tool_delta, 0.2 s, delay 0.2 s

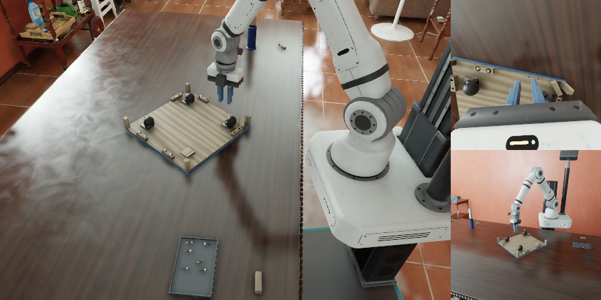R 1 710 1020, -1 100 1, 91 1 -42, 22. Base. Camera 776, 0 68 73, 100 0 0

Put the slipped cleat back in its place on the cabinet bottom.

R487548496499500470500 B500500500
